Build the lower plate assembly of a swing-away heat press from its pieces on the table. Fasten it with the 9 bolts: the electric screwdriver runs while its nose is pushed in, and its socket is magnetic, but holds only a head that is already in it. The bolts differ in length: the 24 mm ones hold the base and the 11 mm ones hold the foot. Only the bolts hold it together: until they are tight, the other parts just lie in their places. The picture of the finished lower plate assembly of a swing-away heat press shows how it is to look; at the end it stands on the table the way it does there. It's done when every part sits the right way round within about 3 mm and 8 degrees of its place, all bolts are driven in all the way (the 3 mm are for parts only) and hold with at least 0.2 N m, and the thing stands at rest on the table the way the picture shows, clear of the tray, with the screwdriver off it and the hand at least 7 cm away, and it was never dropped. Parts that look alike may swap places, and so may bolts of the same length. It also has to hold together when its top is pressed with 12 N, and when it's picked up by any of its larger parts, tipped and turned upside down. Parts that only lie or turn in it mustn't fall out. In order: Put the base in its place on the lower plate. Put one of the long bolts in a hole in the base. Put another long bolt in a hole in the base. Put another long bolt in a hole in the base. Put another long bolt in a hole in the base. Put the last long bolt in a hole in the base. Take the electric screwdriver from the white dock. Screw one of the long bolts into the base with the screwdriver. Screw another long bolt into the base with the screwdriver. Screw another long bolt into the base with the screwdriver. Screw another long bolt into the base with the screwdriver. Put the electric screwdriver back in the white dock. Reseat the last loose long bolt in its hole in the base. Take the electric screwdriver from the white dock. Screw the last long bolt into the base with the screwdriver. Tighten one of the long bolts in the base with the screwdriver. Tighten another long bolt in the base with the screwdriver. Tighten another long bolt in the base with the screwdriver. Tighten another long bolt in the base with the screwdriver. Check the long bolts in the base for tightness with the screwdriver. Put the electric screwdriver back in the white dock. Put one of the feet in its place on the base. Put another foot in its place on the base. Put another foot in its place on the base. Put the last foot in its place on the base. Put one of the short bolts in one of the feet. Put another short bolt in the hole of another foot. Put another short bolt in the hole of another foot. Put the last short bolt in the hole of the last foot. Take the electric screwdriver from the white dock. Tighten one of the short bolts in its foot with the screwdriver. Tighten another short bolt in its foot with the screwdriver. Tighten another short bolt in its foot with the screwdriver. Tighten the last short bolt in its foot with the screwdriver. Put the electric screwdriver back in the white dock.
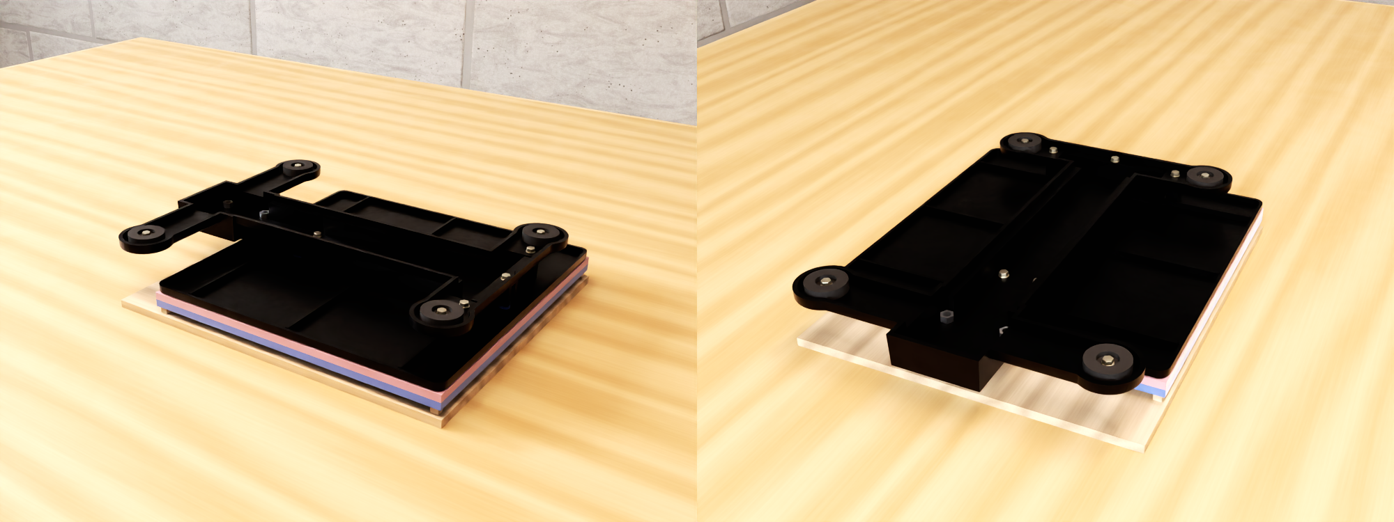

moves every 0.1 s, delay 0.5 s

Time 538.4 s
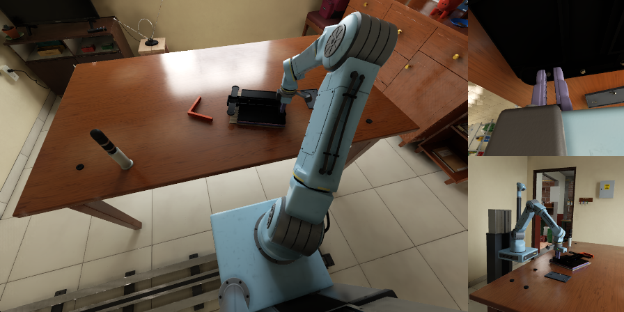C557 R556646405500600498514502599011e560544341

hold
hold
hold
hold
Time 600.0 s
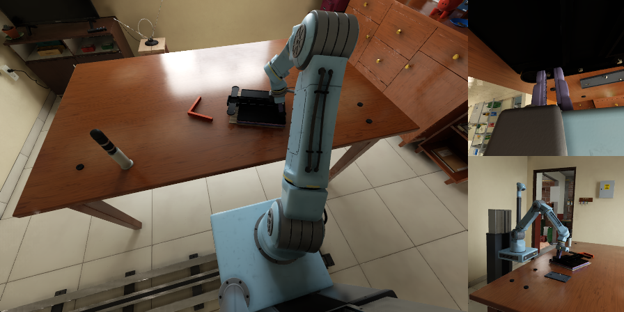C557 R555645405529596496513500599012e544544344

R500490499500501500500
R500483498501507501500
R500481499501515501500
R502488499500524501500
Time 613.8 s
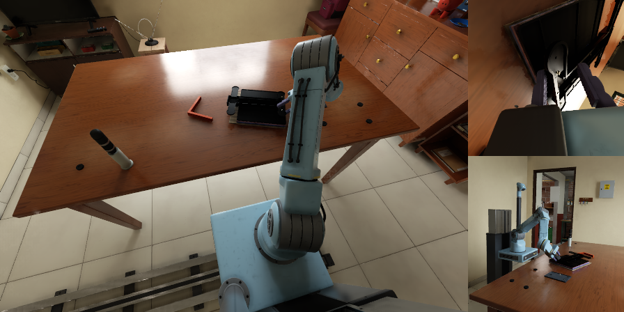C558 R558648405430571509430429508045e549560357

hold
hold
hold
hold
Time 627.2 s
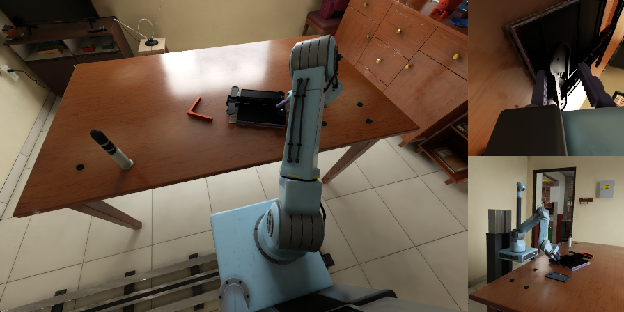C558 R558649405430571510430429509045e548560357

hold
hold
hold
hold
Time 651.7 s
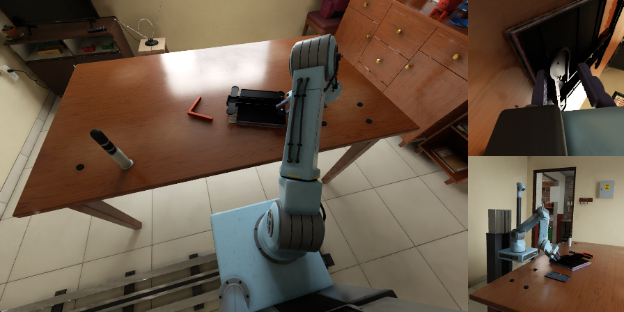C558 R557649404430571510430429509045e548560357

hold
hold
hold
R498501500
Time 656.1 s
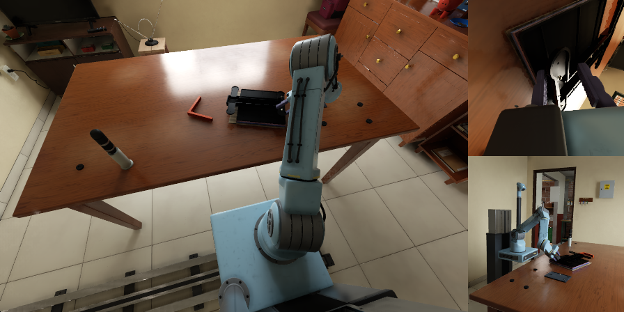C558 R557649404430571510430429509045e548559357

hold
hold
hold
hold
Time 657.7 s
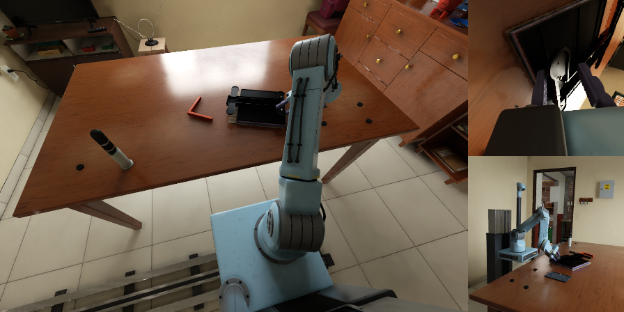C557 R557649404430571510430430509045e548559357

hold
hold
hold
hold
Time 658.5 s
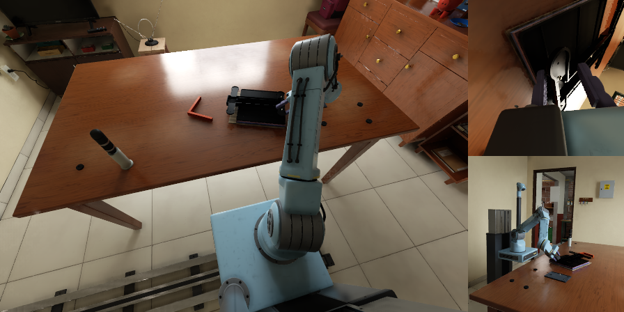C557 R557649404430571510430430509045e548559357

hold
hold
hold
hold
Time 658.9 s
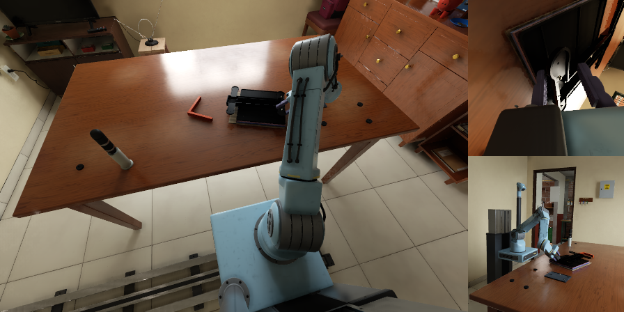C557 R557649404430571510430430509045e548559357

hold
R495501500
hold
R495502501
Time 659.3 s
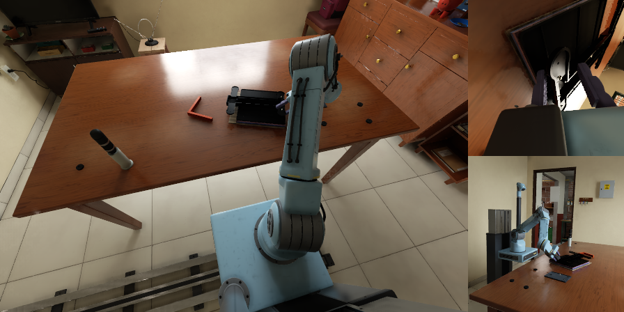C557 R557649404430571510430430509045e548559357

R495502501
hold
R494502501
hold
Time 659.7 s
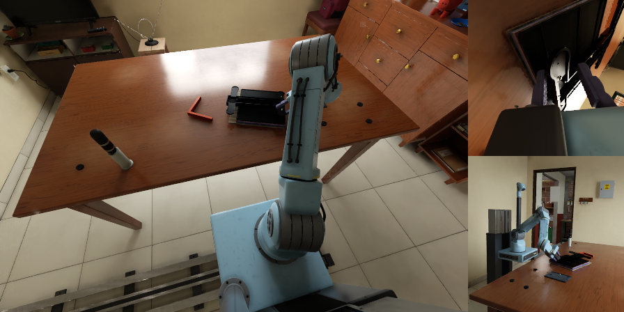C558 R557649404430571510429430509045e548559356

hold
hold
hold
hold
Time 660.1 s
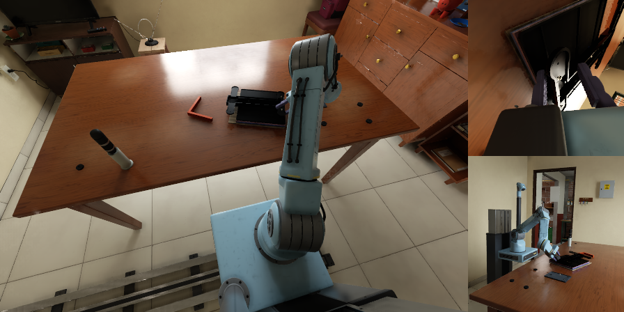C557 R557649404430571510429430509045e548559357

hold
hold
hold
hold
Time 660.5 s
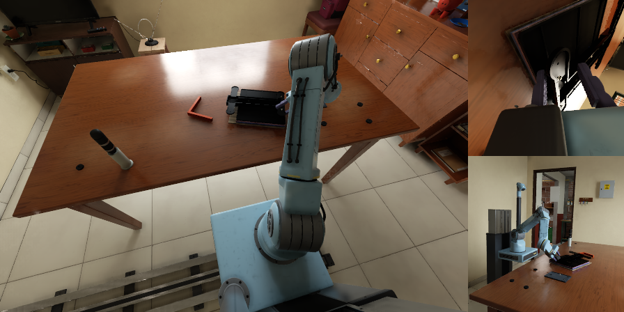C557 R557649404430571510429430509045e547559357

hold
hold
hold
hold
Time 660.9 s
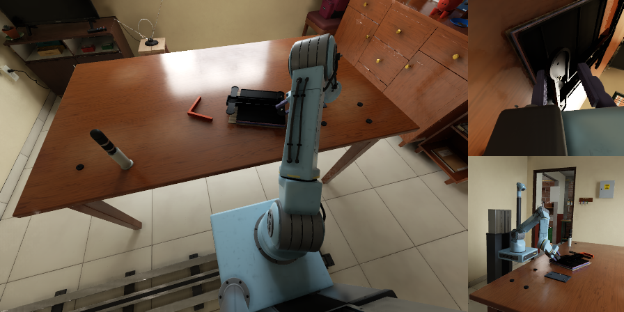C557 R557649404430571510429430509045e547559357

hold
hold
hold
hold
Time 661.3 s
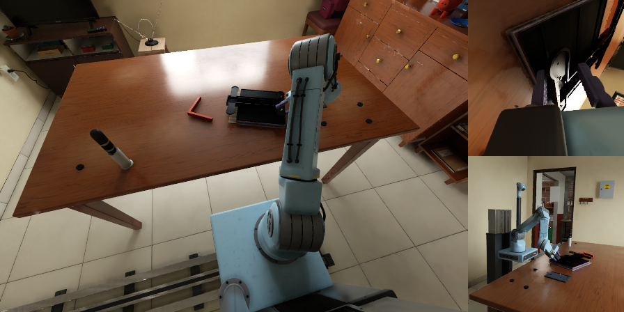C557 R557649404430571510429430509045e547559357

hold
hold
hold
hold
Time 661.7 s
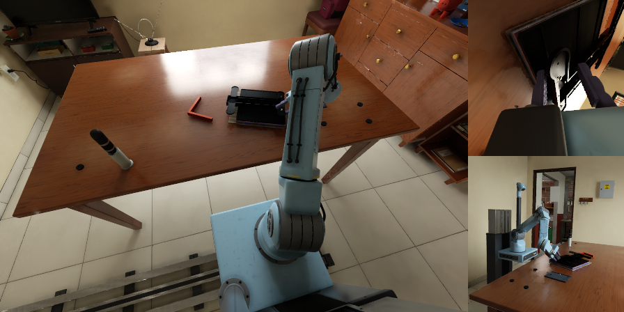C557 R557649404430571510429430509045e547559357

hold
hold
hold
hold
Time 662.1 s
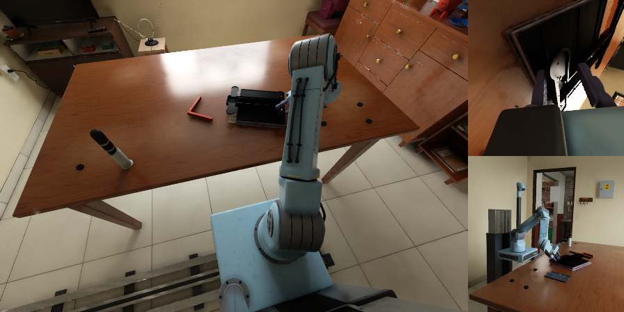C557 R557649404430571510429430509045e547559357

hold
hold
hold
hold
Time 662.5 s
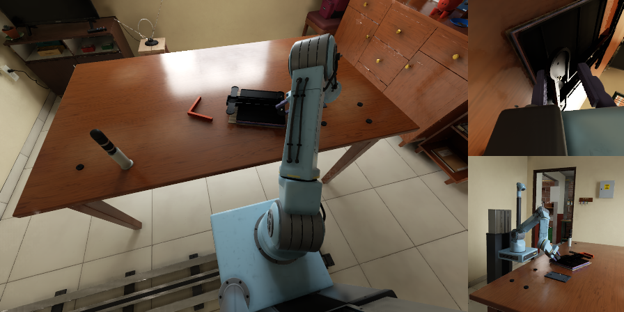C557 R557649404430571510429430509045e547559357

hold
hold
hold
hold
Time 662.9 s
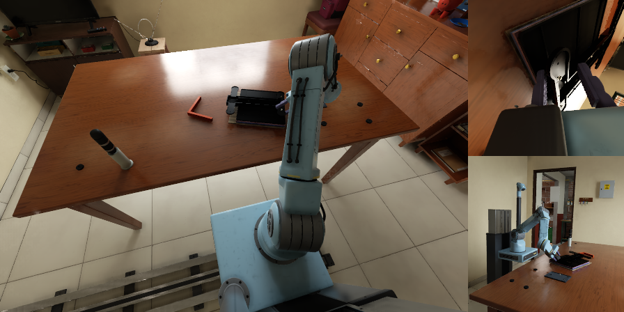C557 R557649404430571510429430509045e547559357

hold
hold
hold
hold
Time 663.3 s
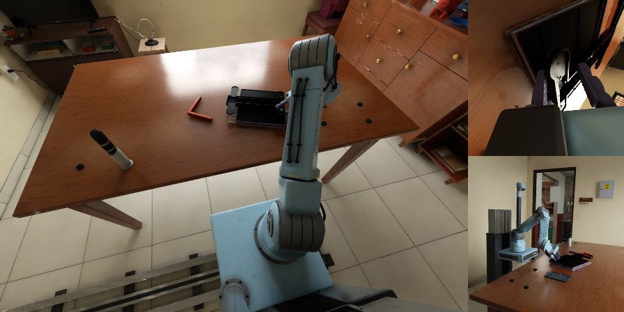C557 R557649404430571510429430509045e547559357

hold
hold
hold
hold
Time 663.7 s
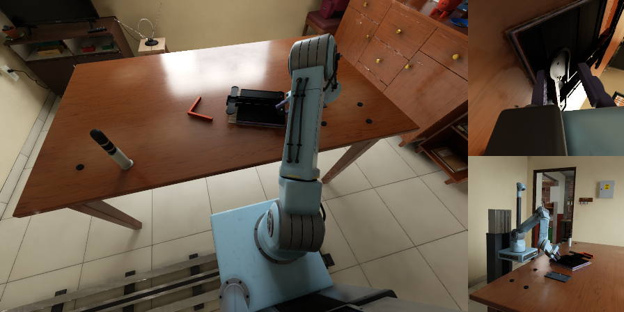C557 R557649404430571510429430509045e547559357

hold
hold
hold
hold
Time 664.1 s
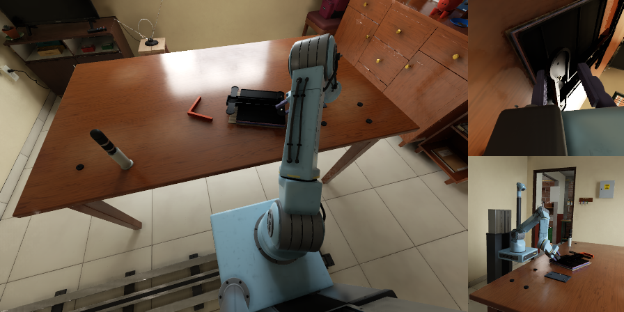C557 R557649404430571510429430509045e547559357

hold
hold
hold
hold
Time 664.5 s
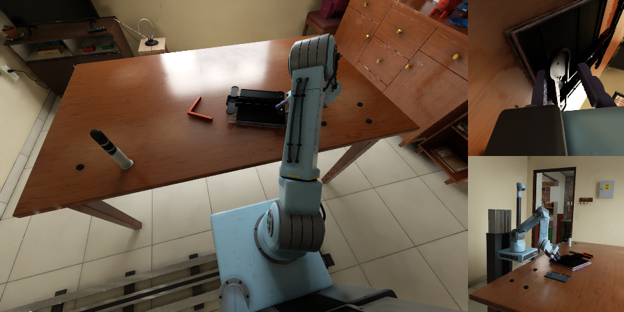C557 R557649404430571510429430509045e547559357

hold
hold
hold
hold
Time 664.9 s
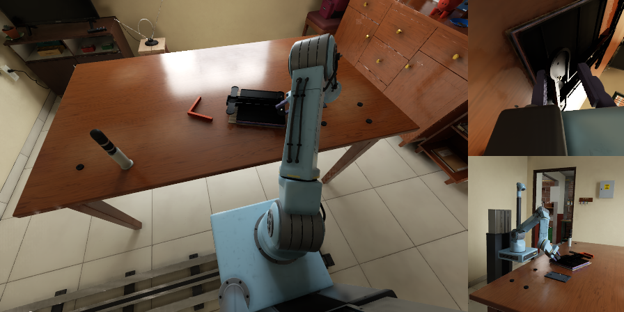C557 R557649404430571510429430509045e547559357

hold
hold
hold
hold
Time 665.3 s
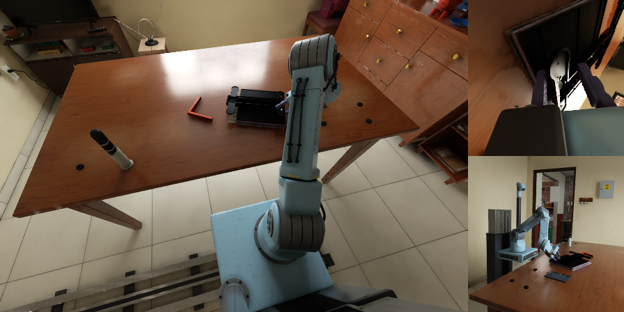C557 R557649404430571510429430509045e547559357

hold
hold
hold
hold
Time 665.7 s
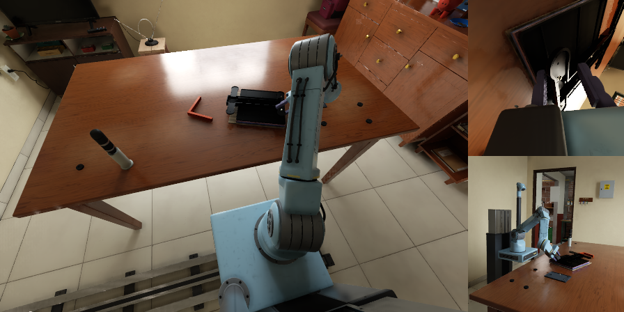C557 R557649404430571510429430509045e547559357

hold
hold
R496501501
R497501501
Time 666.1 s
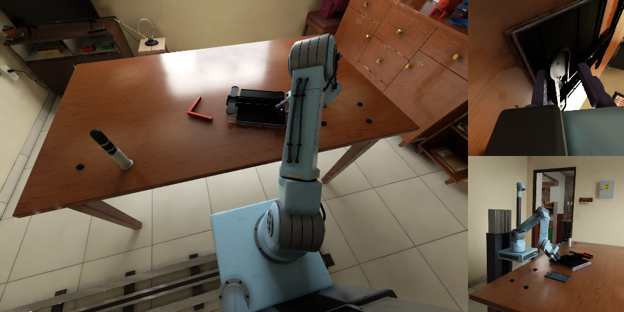C557 R557649404430571510429430509045e547559357

R499500500
R500500500
R501499500
R503498500
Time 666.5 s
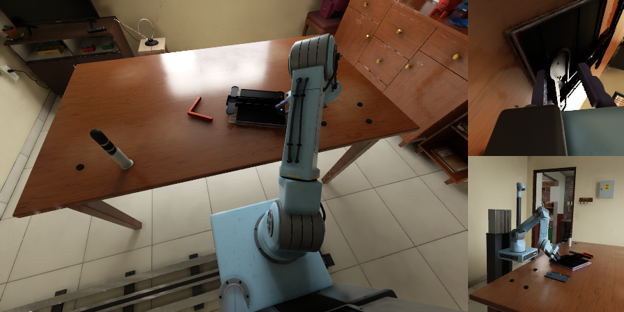C558 R557649404430571510429430509045e548559357

R505497499
R505496499
R504495499
R505495500
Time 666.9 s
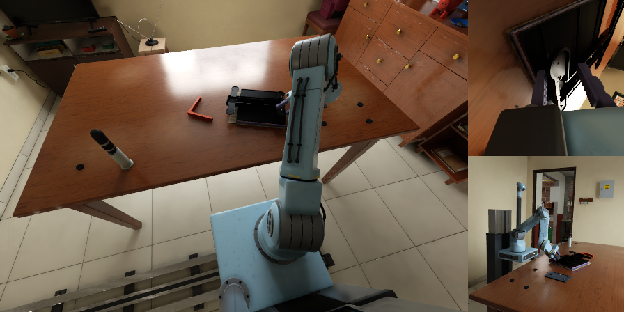C558 R557648404430571510430429509045e548559356

R506495500
R507493499
R508492498
R507492499
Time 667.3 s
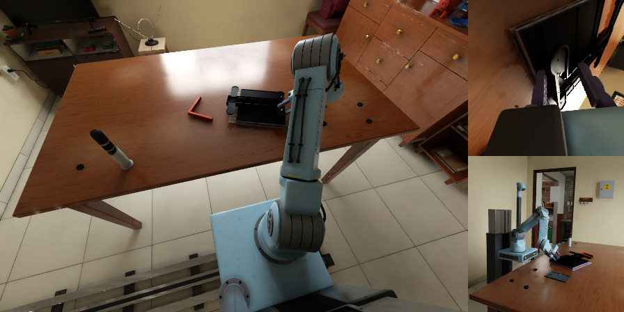C558 R559647403430571510430429509045e549559356

R505494500
R503496500
R502498500
hold
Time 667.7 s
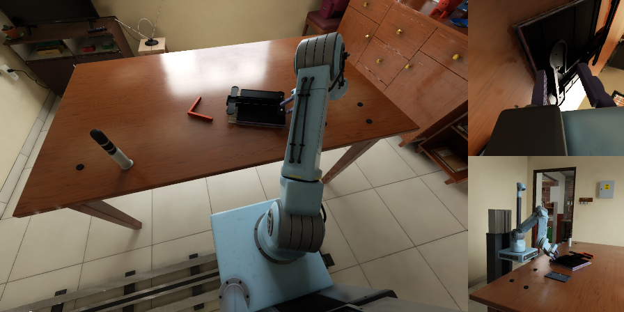C558 R562644403430571510430429509045e551557355

hold
hold
hold
hold
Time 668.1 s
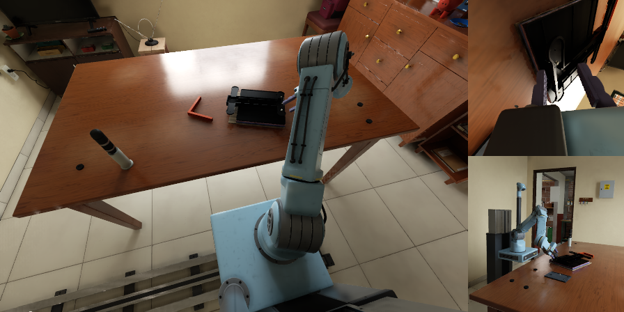C558 R564642403430571510430429509045e552557354

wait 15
R501499500
R502494500
R504489499500498500500
R503487498500490497500
R501490498500481495500
R498494498501473493500
R497499498502469492477
R496500498502467492500
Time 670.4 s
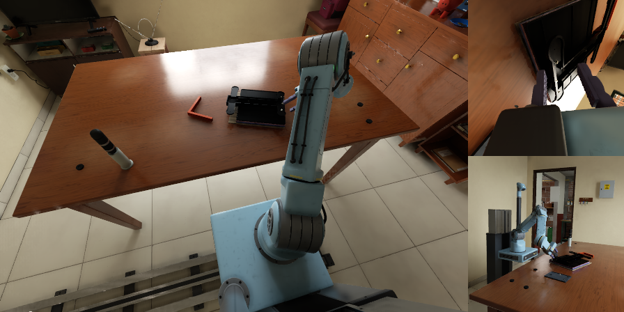C558 R564640403430571509430429508045e553555353

R496501498503467493500
R497500499504468493500
R497500500505467493500
R497500500506467494500
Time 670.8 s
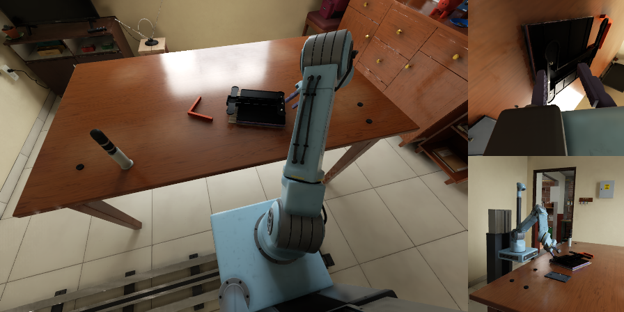C558 R564637402436576489425435485045e553556353

R497500500507467495500
R497500501507468496500
R497500502507468497500
R497500502508468498500
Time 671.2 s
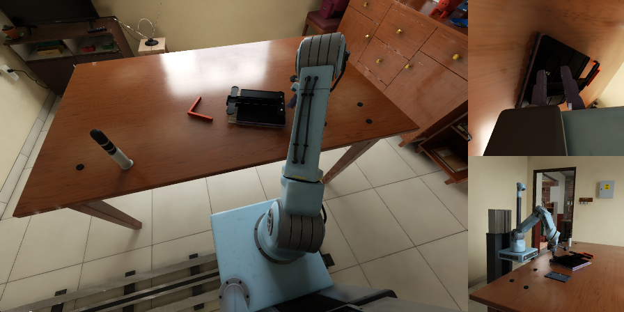C558 R563637401460585465439447442022e549557355

R497499502508467499500
R496500502508467500500
R497500503508468501500
R496499503508468502500
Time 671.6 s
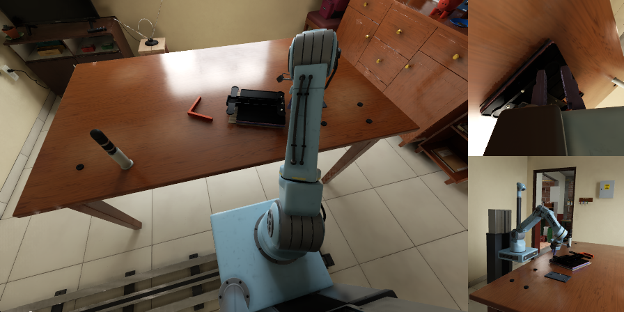C558 R562637401481590461467456416022e544555354

R495499503508467503500
R495500503508467504500
R494499503507468505500
R494499503506468506500
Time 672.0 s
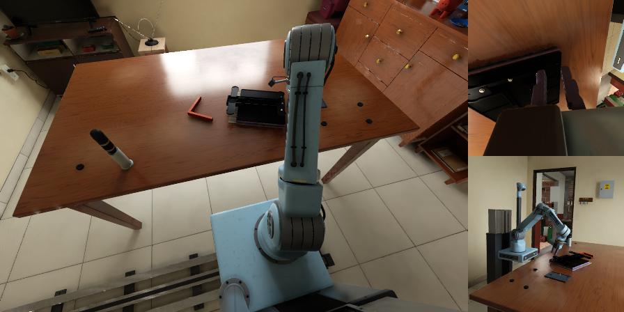C558 R561637402499595467511468406022e540549350

R494499503505468506500
R494499503504468507500e516495491
R494500502504468507500
R495504502503470507500
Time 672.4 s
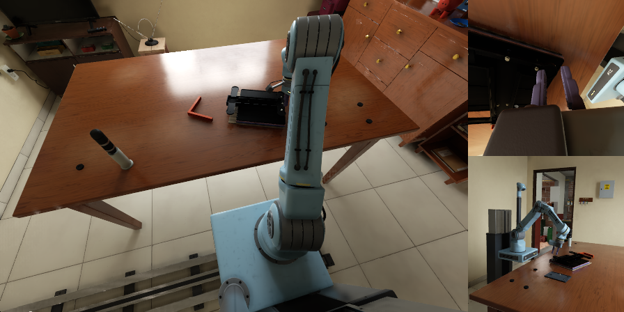C558 R559637404507598481557480420022e541544345

R494507501502474507500
R497511501500485504500
R499511500500495501500
R499508500
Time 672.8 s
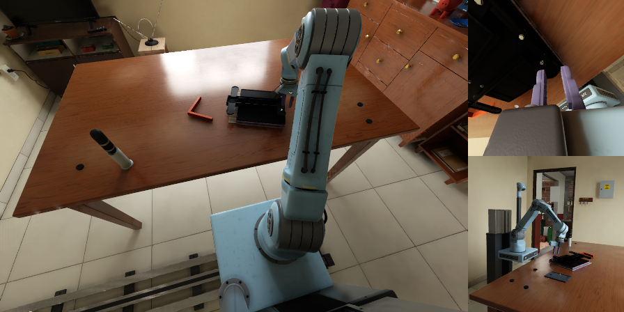C558 R556636405504600492592494461022e547541341

hold
hold
hold
hold
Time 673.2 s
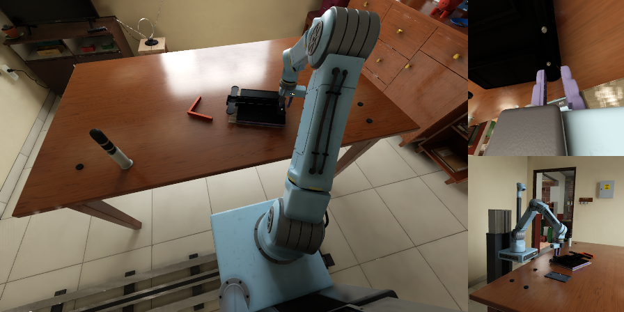C558 R555640406499600494599500485022e551542342

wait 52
R500502500
R500503500
R500504500500499500500
R501504499
R501504499499500500500
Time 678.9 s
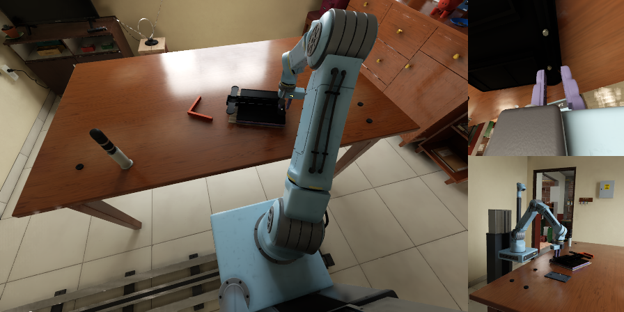C558 R555641405499600494599500485022e551543342

R500503500
R499503500
R500502500
hold
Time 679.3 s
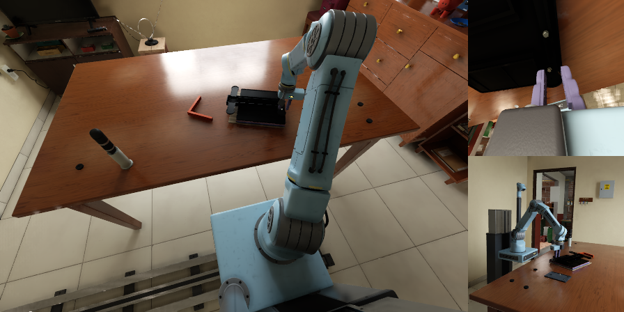C558 R555643405499600494599500486022e551543343

R500501500
hold
hold
hold
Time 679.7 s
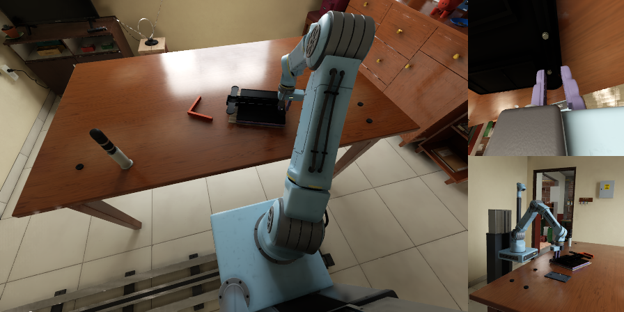C558 R555644405499600493599500486022e551544343

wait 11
R500500500500500500492
hold
hold
hold
hold
hold
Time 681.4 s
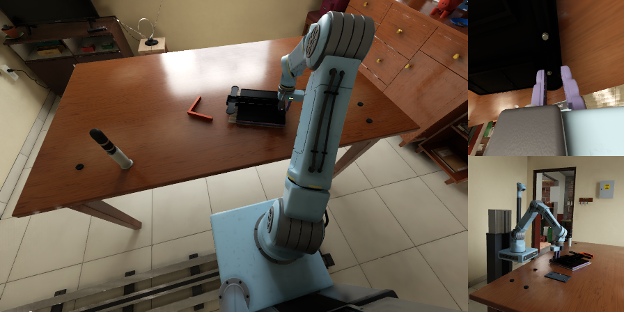C558 R555644405499600493599500486022e551544343

hold
hold
hold
hold
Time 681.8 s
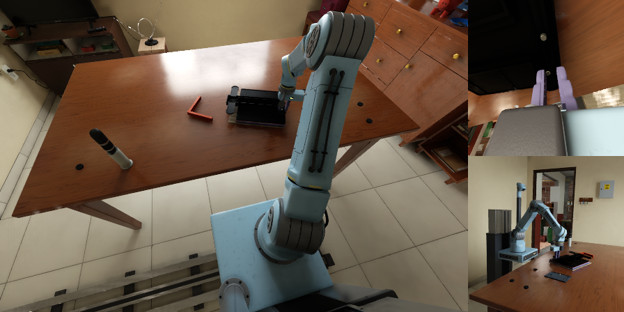C558 R555644405499600493599500486016e551544343

hold
hold
hold
hold
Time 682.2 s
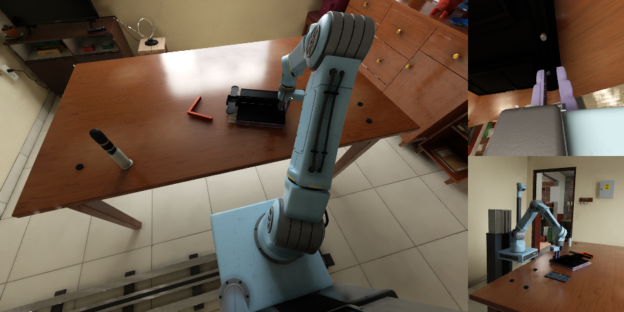C558 R555644405500600493599499486016e551544343

hold
hold
hold
hold
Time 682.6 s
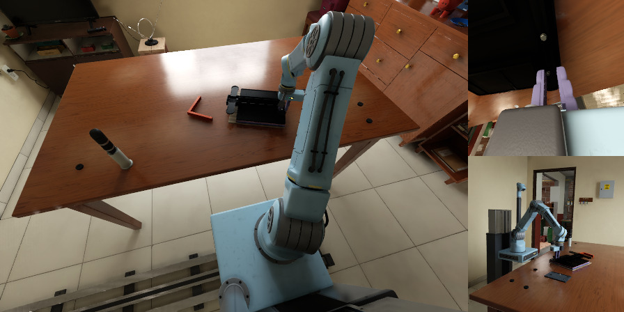C558 R555644405500600493599499486016e551544343

hold
hold
hold
hold
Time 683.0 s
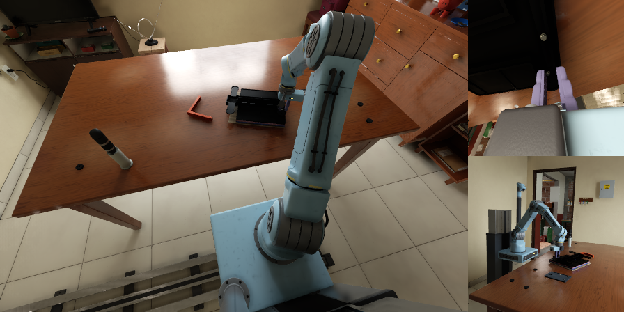C558 R555644405500600493599499486016e551544343

hold
hold
hold
hold
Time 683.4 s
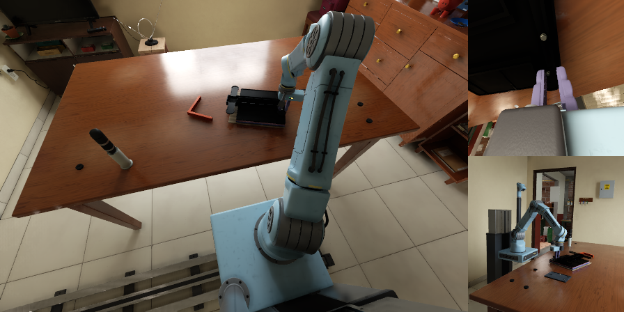C558 R555644405500600493599499486016e551544343

hold
hold
hold
hold
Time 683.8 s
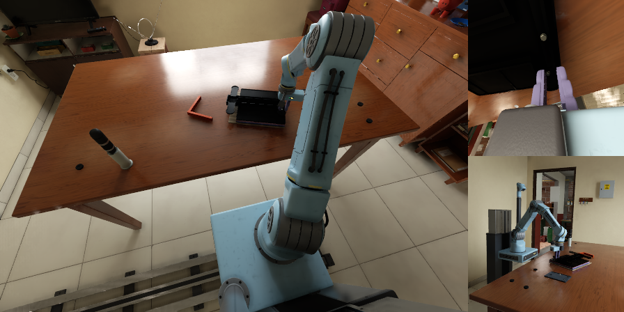C558 R555644405500600493599499486016e551544343

hold
hold
hold
hold
